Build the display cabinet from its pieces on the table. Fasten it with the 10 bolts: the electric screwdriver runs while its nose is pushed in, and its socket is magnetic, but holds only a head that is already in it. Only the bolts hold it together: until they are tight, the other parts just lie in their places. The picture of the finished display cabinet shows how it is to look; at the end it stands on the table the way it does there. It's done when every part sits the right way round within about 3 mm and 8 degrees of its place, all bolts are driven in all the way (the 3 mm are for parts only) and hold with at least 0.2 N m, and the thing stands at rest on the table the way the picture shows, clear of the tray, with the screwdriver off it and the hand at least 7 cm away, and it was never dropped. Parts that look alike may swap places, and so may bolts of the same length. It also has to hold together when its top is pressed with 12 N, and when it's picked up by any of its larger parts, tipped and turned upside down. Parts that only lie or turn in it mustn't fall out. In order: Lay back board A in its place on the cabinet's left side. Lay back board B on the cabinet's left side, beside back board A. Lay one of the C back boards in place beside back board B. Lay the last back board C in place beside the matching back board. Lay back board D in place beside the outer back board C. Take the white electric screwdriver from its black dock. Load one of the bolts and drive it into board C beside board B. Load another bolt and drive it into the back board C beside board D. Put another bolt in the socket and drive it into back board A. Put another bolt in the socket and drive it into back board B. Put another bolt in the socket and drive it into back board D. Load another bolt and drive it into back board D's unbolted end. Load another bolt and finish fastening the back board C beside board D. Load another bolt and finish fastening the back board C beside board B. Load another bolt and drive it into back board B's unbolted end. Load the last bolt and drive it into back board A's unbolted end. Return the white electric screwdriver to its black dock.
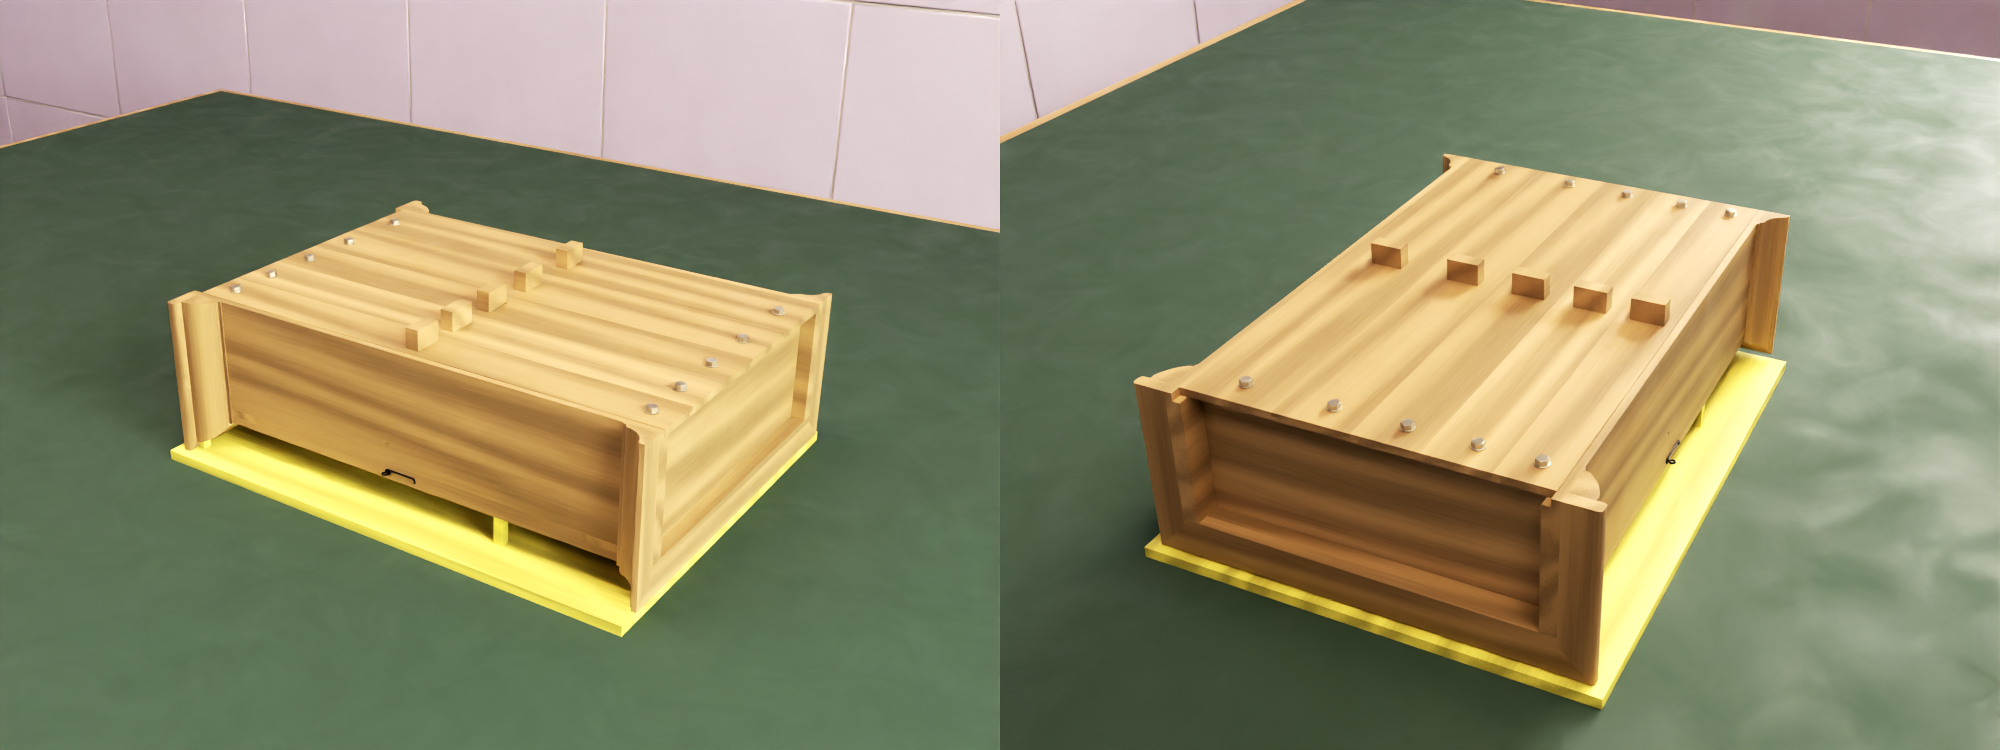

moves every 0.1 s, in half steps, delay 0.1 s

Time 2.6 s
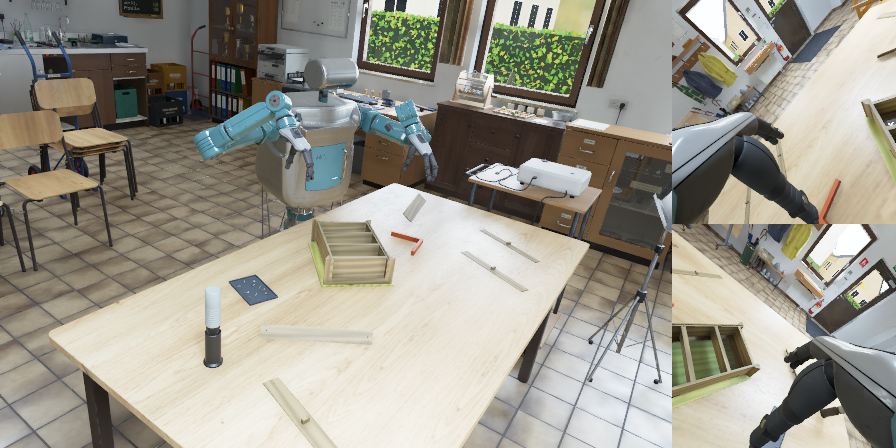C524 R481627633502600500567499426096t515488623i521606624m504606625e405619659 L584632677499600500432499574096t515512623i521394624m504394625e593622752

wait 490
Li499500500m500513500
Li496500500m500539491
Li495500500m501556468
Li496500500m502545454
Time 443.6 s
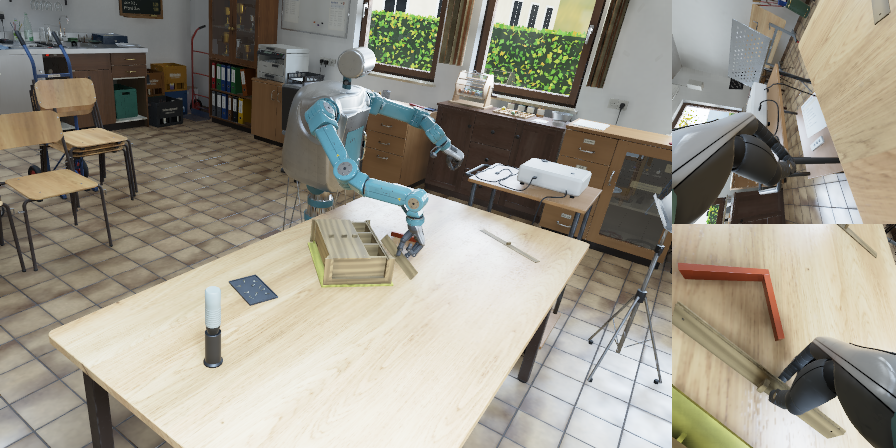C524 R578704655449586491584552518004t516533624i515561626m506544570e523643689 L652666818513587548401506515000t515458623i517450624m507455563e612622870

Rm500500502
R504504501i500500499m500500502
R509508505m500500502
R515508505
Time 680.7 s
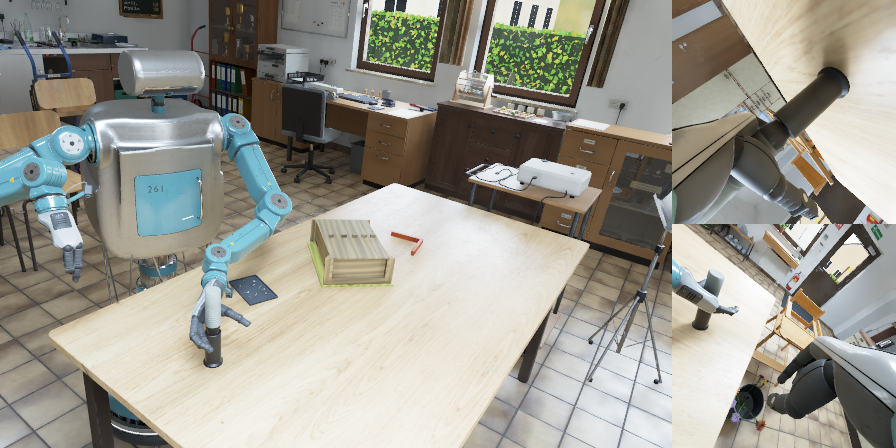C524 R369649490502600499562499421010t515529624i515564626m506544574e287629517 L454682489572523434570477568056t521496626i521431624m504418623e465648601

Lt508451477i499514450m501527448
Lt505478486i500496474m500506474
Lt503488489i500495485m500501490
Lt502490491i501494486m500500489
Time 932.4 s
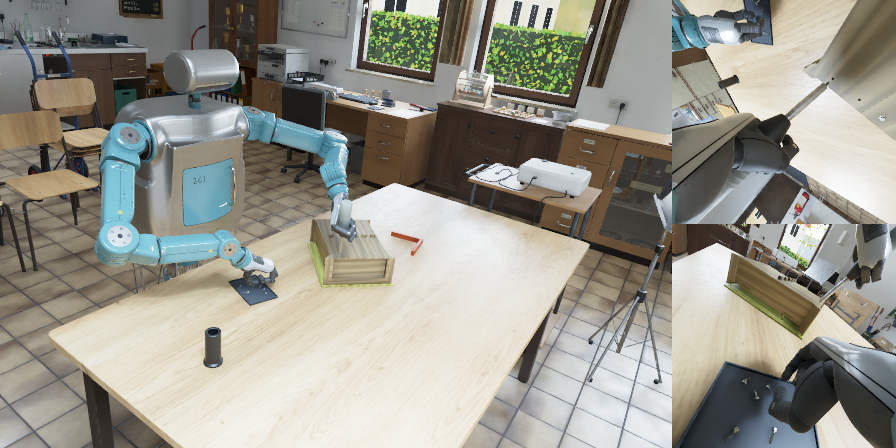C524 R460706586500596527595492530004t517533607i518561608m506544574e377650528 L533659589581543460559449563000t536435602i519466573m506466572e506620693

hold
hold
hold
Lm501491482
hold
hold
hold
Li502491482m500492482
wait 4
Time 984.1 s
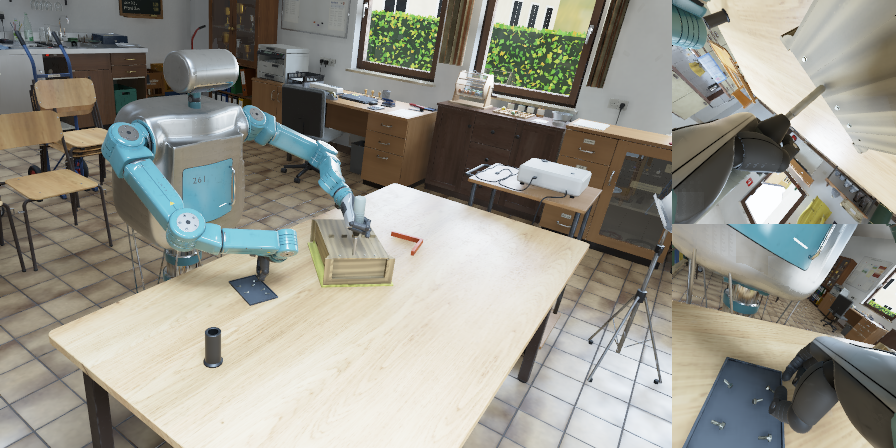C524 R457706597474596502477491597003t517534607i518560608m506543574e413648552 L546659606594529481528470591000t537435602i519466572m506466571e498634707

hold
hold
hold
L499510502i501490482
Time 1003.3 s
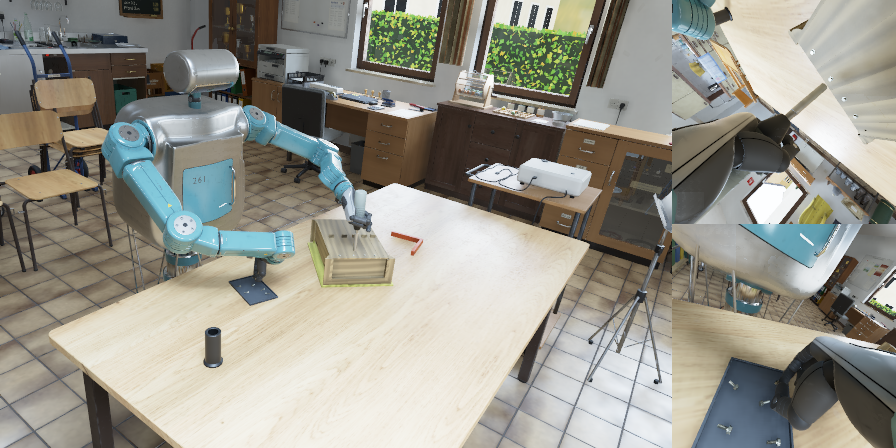C524 R455708597474596502477492597000t518539607i519551608m507544566e411650551 L546654606594528481528470591000t537435602i519466572m505466571e499632708

R491494501506520508500
R491490503507524511500
R492486504509526511500
R491486501509526511500
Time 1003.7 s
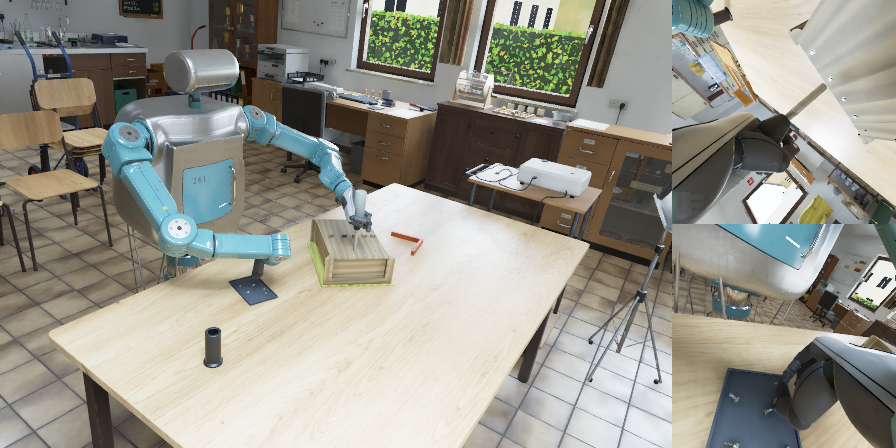C524 R453706598468594510493487599000t518539607i519551608m507544566e406652548 L546654606594528481528470591000t537435602i519466572m505466571e499632708

R492486499508526513500
R492486499508526513500 Lt497495497
R492484499510524514500
R492482499511524516500
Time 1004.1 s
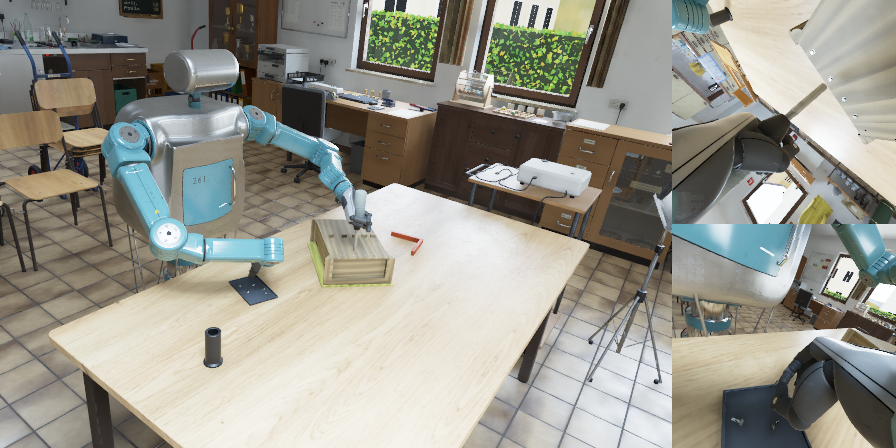C524 R451703598462590523514481597000t518539607i519551608m507544566e401654545 L546654606594528481528470591000t537435602i519466572m505466571e499632708

R492482499511524516500
R490480497510524516500 Lm502492483
R491480495511524516500
R493480496511522516500
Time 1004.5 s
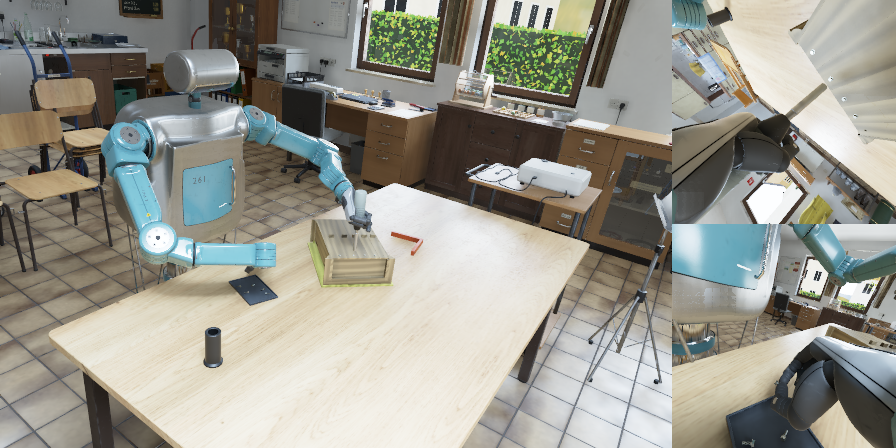C524 R448698599458582538534476591000t518539607i519551608m507544566e395656543 L546654606594528481528470591000t537435602i519466572m506466571e499632708

R495480496513520517500
R497480495513520517500e479502487
R499478491513522517500
R499476491513520517500 Lm501492482
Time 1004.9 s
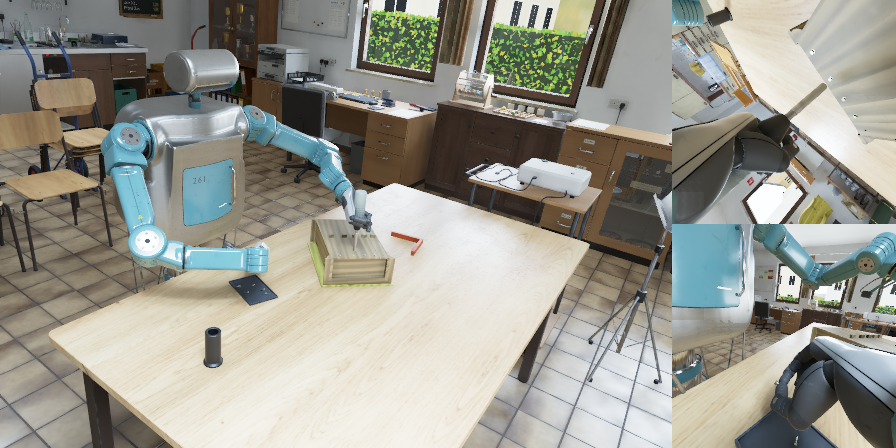C524 R447693598455573552551473582000t518539607i519551608m507544566e390656540 L546654606594529481528470591000t537435602i519466572m506466571e499632708

R497476491515520520500
R497476489515518520500
R498476487515518518500
R499474485517518518500 Lm500492483
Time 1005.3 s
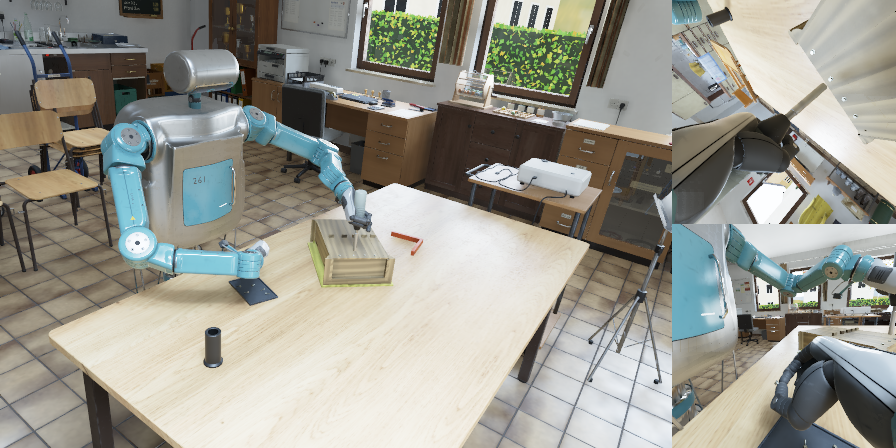C524 R447687596454560566566473570000t518539607i519551608m507544566e385657538 L546654606594528481528470591000t537435602i519466572m506466571e499632708

R499474483517516520500
R499474483517516520500
R499476483517516520500
R500474481519514519500
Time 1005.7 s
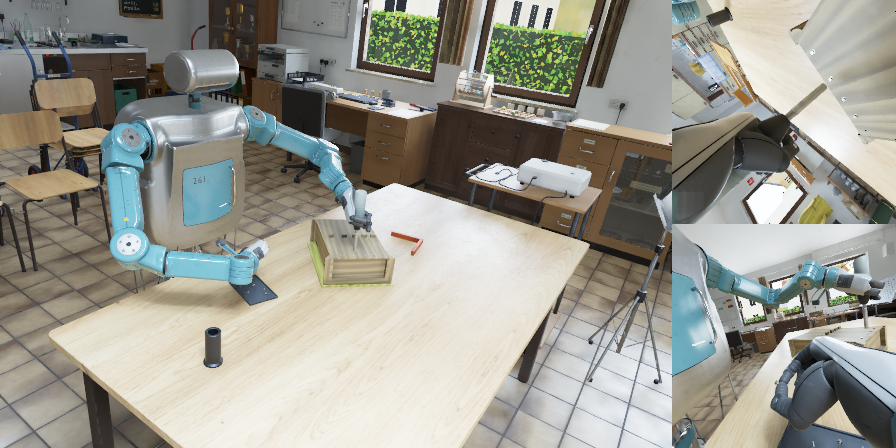C524 R447681593456544578578475558000t518539607i519551608m507544566e381658537 L546654606594528481528470591000t537435602i519466572m505466571e499632708

R500470481519514519500t500504498
R498468480518514521500
R499470477518512521500
R501472473519512519500
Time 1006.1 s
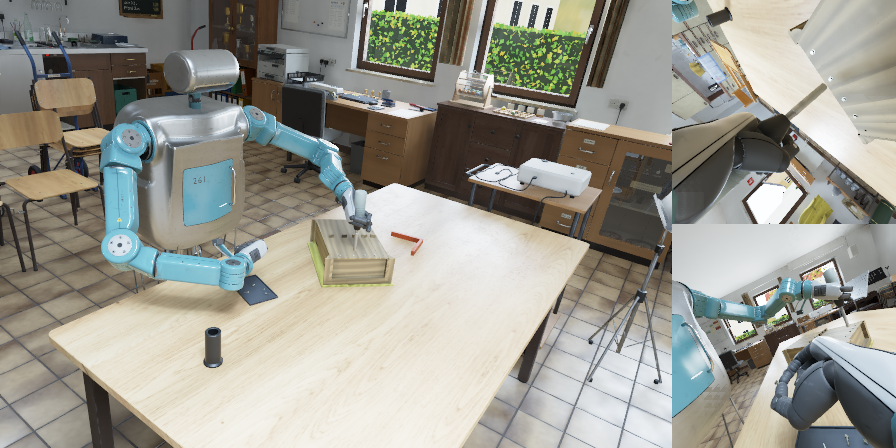C524 R447673589460526588587480546000t518539607i519551608m507544566e377658536 L546654606594528481528470591000t537435602i519466572m505466571e499632708

R501474473521512520500e484494492
R501472473521510520500
R499470470521510520500
R498470468523510520500 Lm501492483
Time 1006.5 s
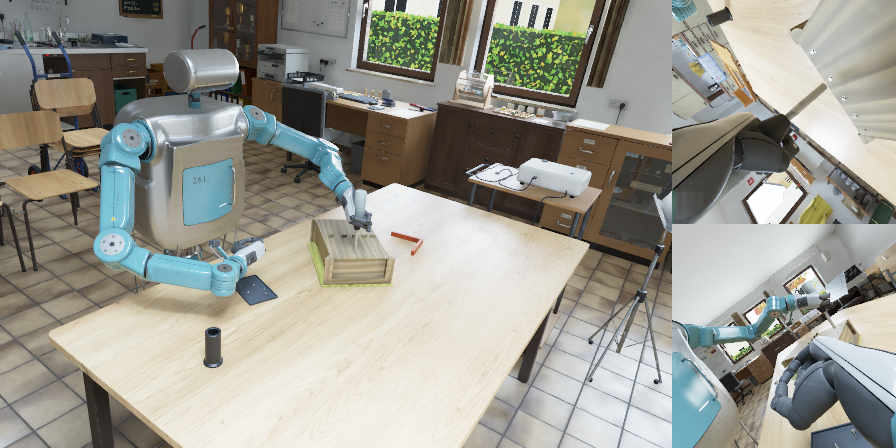C524 R447667583465507593592487536000t518539607i519551608m507544566e373657534 L546654606594528481528470591000t537435602i519466572m505466571e499632708

R499472466523508520500
R497474465522506518500
R497476470520506515500e484508505
R497480476517506514500
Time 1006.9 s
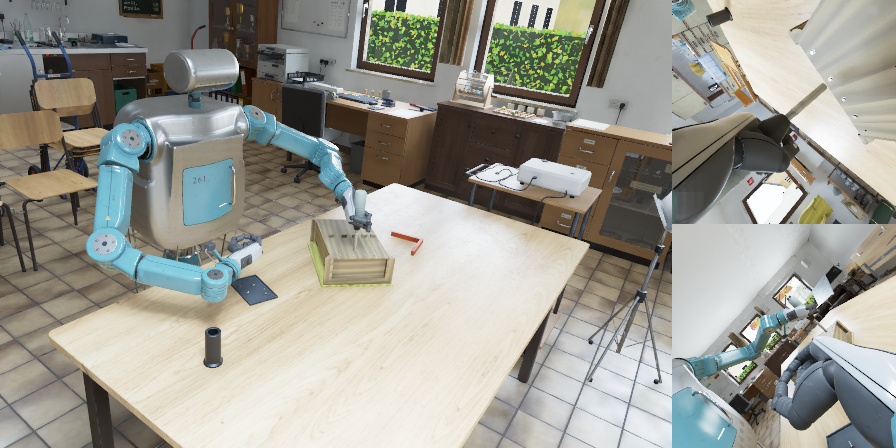C524 R447660576471486595596495529000t518539607i519551608m507544566e369657534 L546654606594528481528470591000t537435602i519466572m505466571e499632708

R498488487
R497494495503500503500
hold
R500500500
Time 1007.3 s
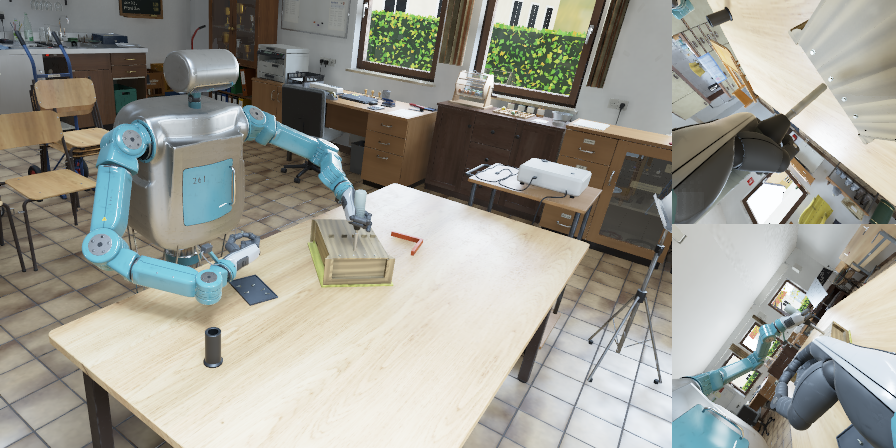C524 R447657574474479594596499527000t518539607i519551608m507544566e368658534 L546654606594528481528470591000t537435602i519466572m505466571e499632708

hold
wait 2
L498494499
L490476497499504502500
L477456493499508502500
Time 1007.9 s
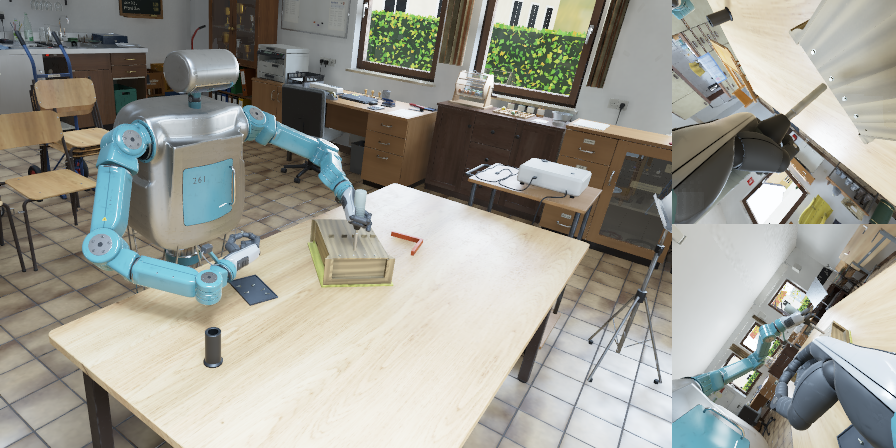C524 R447657573473479594596498527000t518539607i519551608m507544566e368658534 L545652606594529480529470591000t537435602i519466572m505466571e500631708

L450452479501516503500
L423458464501526503500
L411464456499530502500
L411464456499530502500
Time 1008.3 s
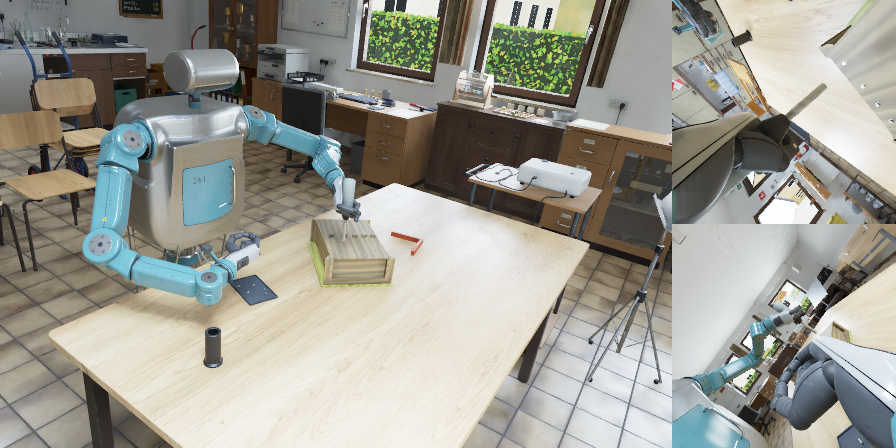C524 R447657574473479594596498527000t518539607i519551608m507544566e368658534 L531643599589529464544470585000t537435602i519466572m505466571e501628706

L413464459502530501500t497496498
L416464460502532501500
L415464457499532502500
L413462452499530502500
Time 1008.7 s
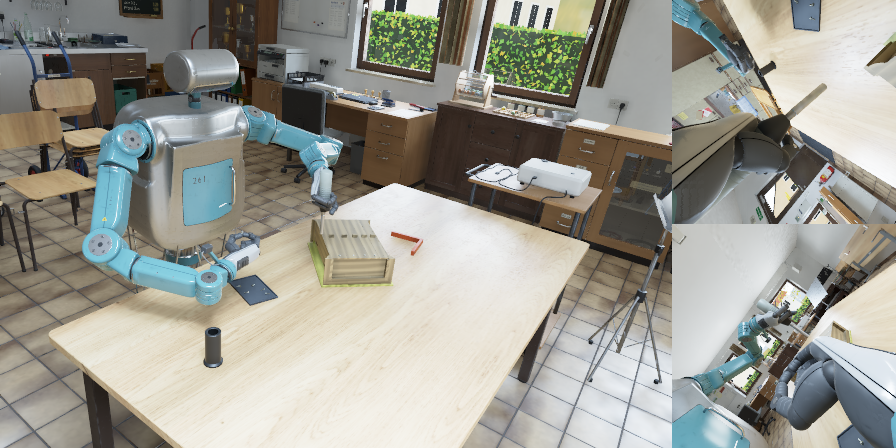C524 R447657574473479594596498527000t518539607i519551608m507544566e368658534 L512635589578529445562470573000t537435602i519466572m505466571e504626700

L410464454501530503500
L412468454501532503500
L411466456501532503500
L411464456501530503500
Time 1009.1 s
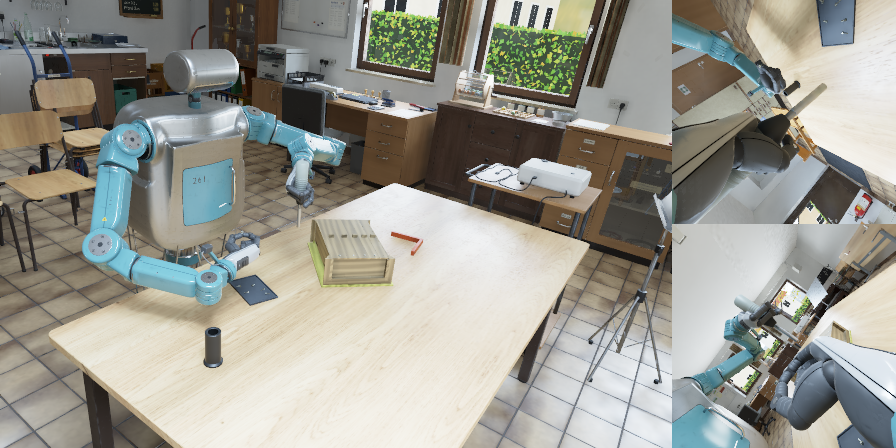C524 R447657574473479594596498527000t518539607i519551608m507544566e368658534 L492628578564529429577470556000t537435602i519466572m505466571e506623689

L411464456501530503500
L415464457499532502500
L417462458499532502500
L416464455502532501500
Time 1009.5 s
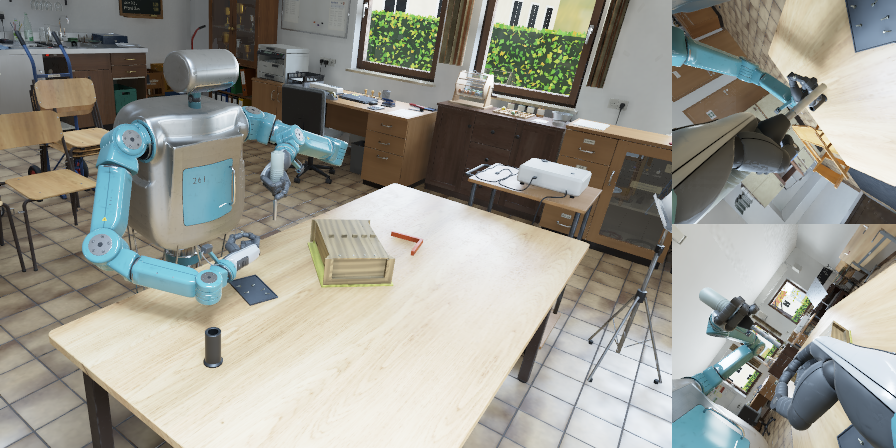C524 R447657574473479594596498527000t518539607i519551608m507544566e368658534 L472620568546529416588471538000t537435602i519466572m505466571e507619674

L415466451502532501500
L417472452502530501500m502492483
L433498461500524500500
L452522474499516502500
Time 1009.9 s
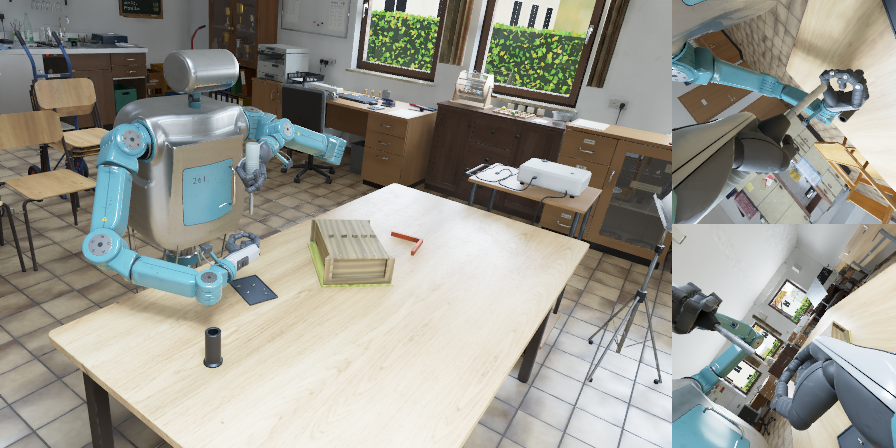C524 R447657573473479594596498527000t518539607i519551608m507544566e368658534 L454616558527529408594470518000t537435602i519466572m506466571e504614660

L476534490501510503500
L493532502
L501520504m501492482
hold
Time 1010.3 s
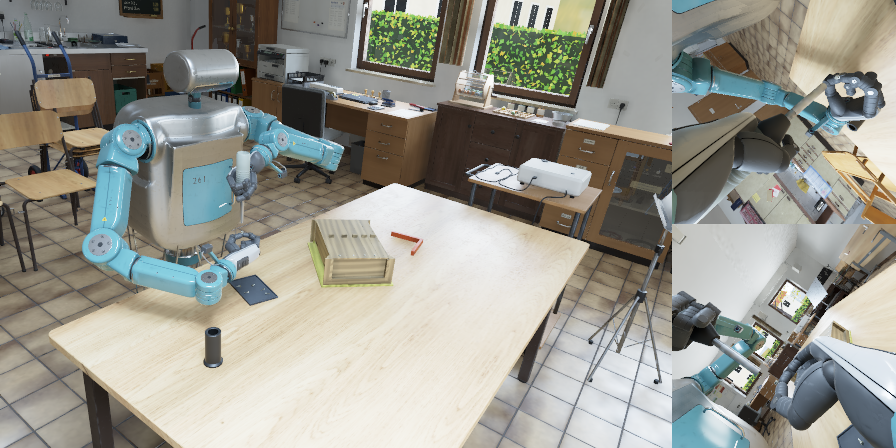C524 R447657574473479594596498527000t518539607i519551608m507544566e368658534 L451622557523529407595471514000t537435602i520466572m506466571e503619659

hold
hold
Lm500492483
L500498500503500499500
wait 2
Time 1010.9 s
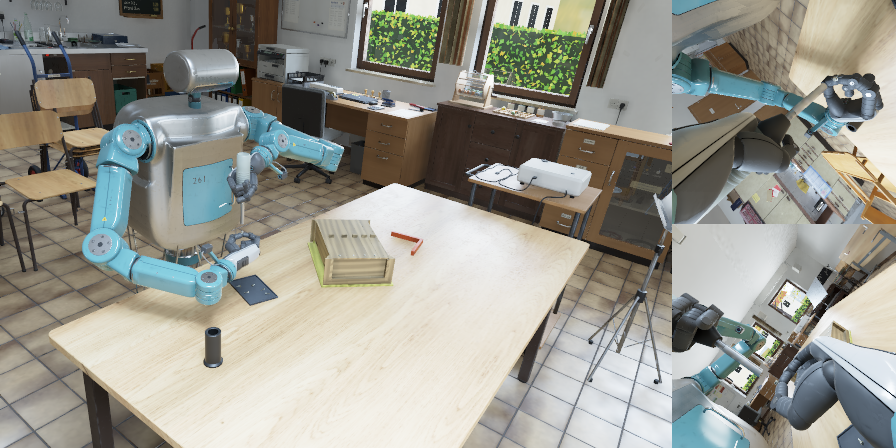C524 R447657574473479594596498527000t518539607i519551608m507544566e368658534 L451622557523530407595470514000t537435602i519466572m505466571e503618659

hold
hold
hold
hold
hold
hold
Lt498496497
hold
hold
hold
Lm501492483
Lt498496499
hold
hold
Lt497496498
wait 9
Lt497496497
hold
hold
hold
hold
hold
hold
hold
Lt497497499
hold
L499500502
L500510500500494500500
L503522499502490501500
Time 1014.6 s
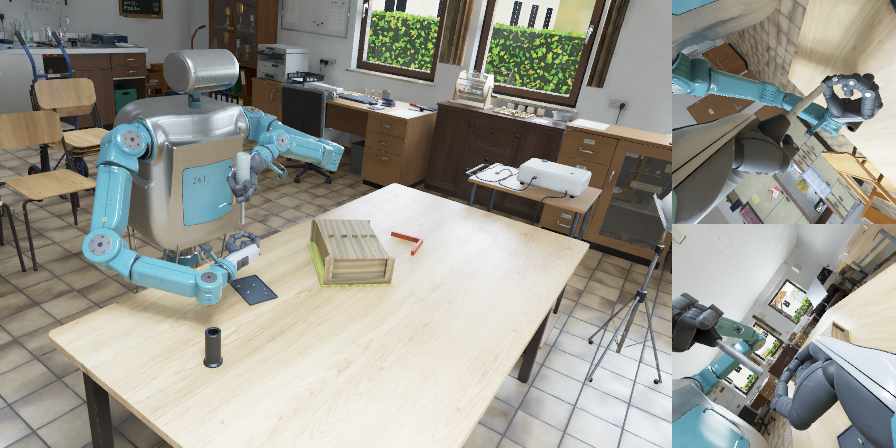C524 R447657574473479594596498527000t518539607i519551608m507544566e368658534 L451623557523529407594470514000t537435601i519466572m505466571e503619659

L502524501502494501500
L502518501
L502512501
R500498500 L503506499502498501500
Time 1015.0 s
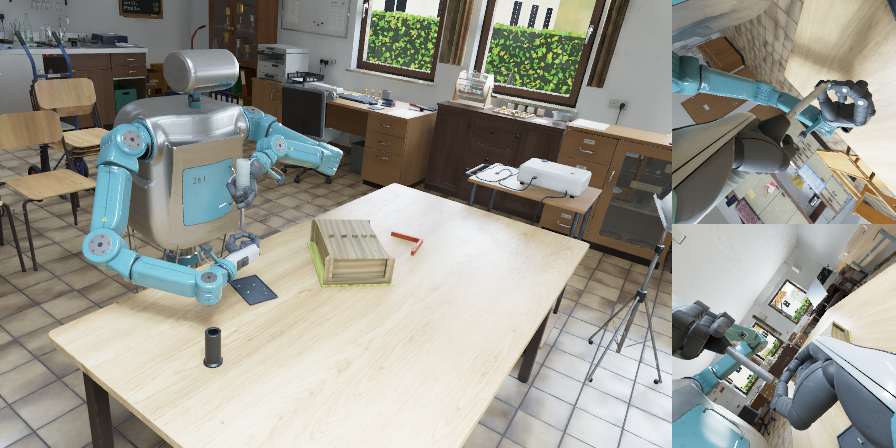C524 R447657574473479594596498527000t518539607i519551608m507544566e368658534 L451627557527530408594470518000t537435601i519466572m505466571e502622659

L503502499502496501500
L500502500502496501500
L499500502500496500500
Rt500504498 L499500502
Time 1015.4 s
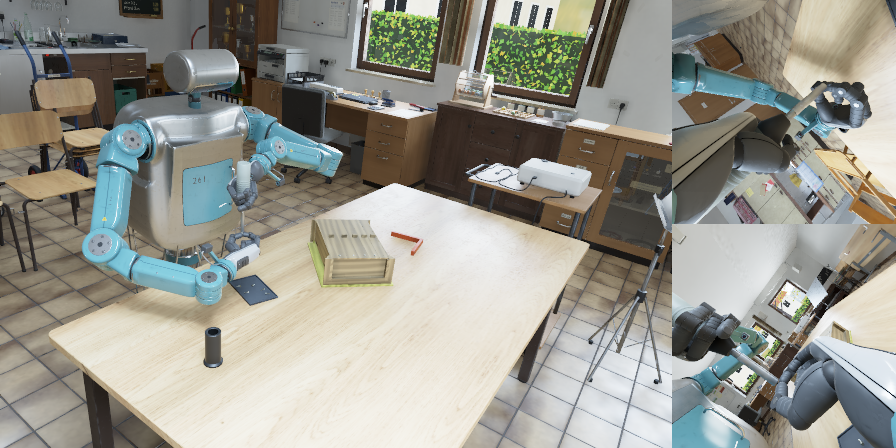C524 R447657574473479594596498527000t518539606i519551608m507544566e368658534 L452628557529530409593471520000t537435601i519466572m505466571e502624659

L500500500502496501500
hold
L499500502502498501500
L501500503500498500500
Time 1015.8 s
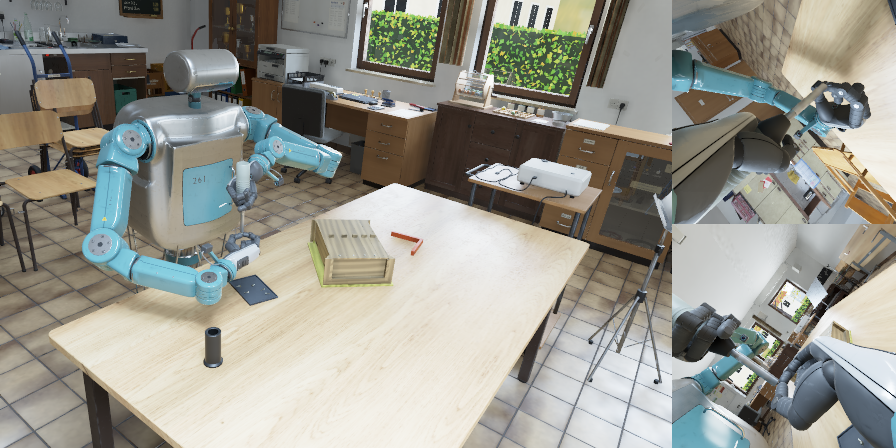C524 R447657573473479594596498527000t518539606i519551608m507544566e368658534 L452628557531530410593470522000t537435601i519466572m505466571e501624658

L502496501
L500490500502498501500
L498482499
L497476501
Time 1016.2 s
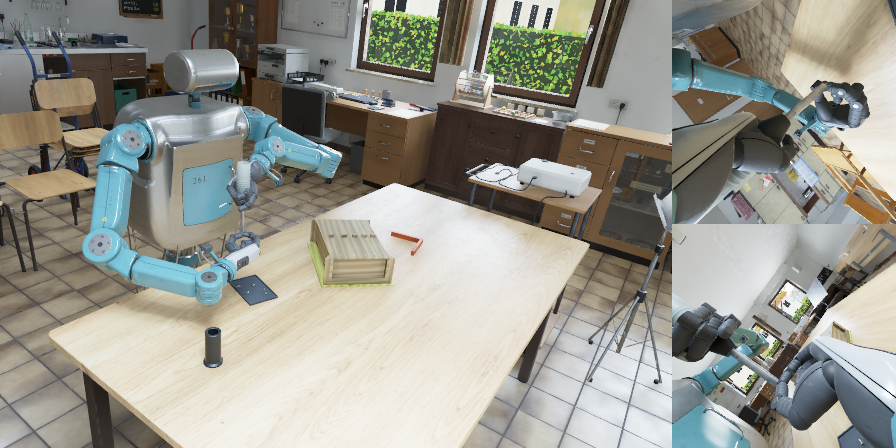C524 R447657574473479594596498527000t518539606i519551608m507544566e368658534 L452627557532530410593470524000t537435601i519466572m505466571e501623658

L499478502t498496498
R500502500m500501500 L502484501
hold
L500496500
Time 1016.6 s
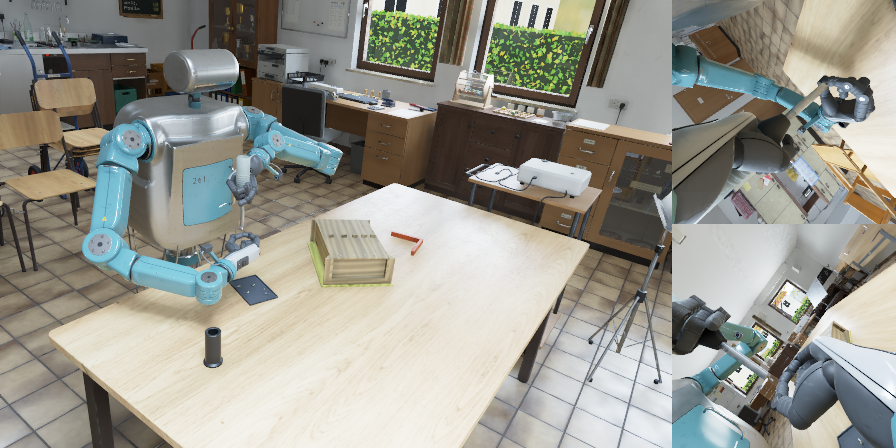C524 R447657573474479594596498527000t518540606i519550607m507544566e368658534 L453624557532530410593470524000t537435601i519466572m505466571e502621657

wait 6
Lt497496498
hold
hold
hold
hold
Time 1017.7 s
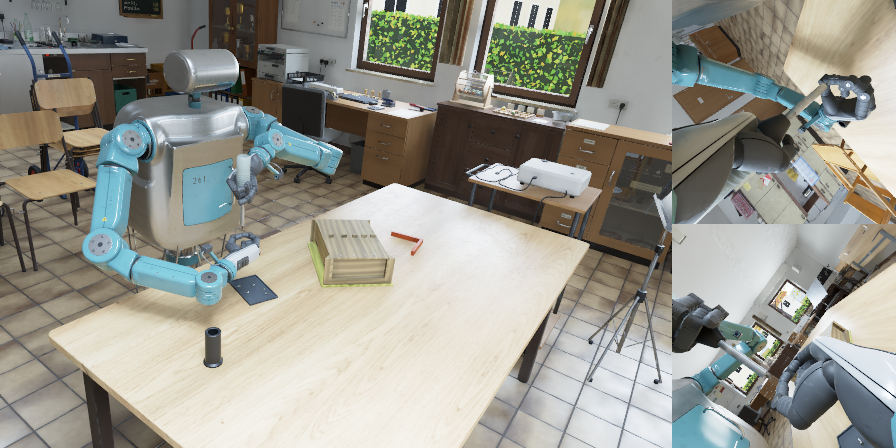C524 R447657573473479594596498527000t518540606i519550607m507544566e368658534 L452623557532530410593470524000t537435602i519466572m505466571e502621657

hold
hold
hold
hold
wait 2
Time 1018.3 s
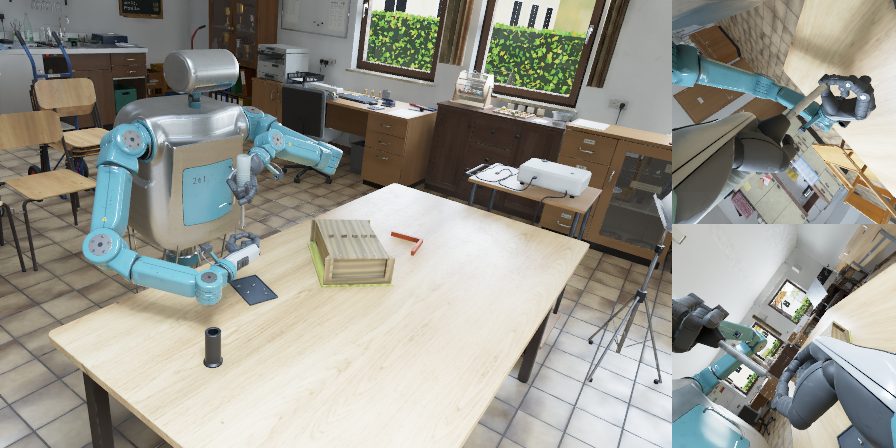C524 R447657573473479594596498527000t518540606i519550607m507544566e368658534 L453623557532530410593470524000t537435602i519466572m505466571e502621657

hold
hold
hold
Lt497495498
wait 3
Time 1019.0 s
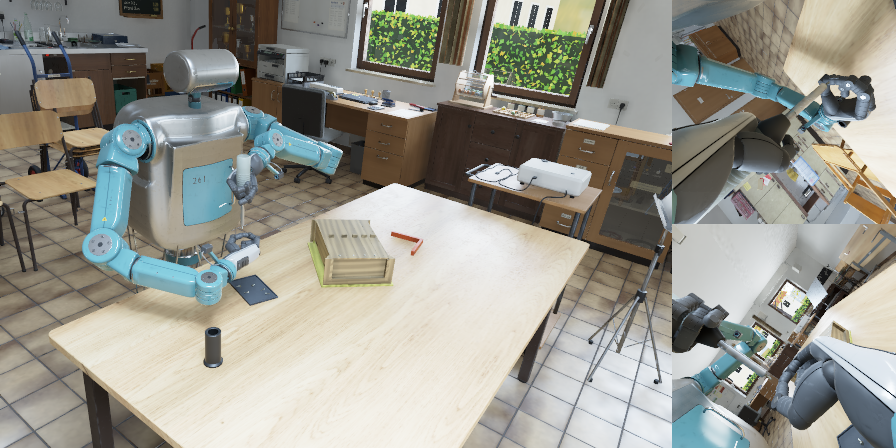C524 R447657573473479594596498527000t518540606i519550607m507544566e368658534 L453623557532530410593470524000t537435602i519466572m505466571e502621657

hold
hold
hold
hold
hold
hold
hold
hold
hold
Lt497495497
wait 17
R501500498 L501500503
R505502485t500501499i500501499m500500502 L520504509503498499500
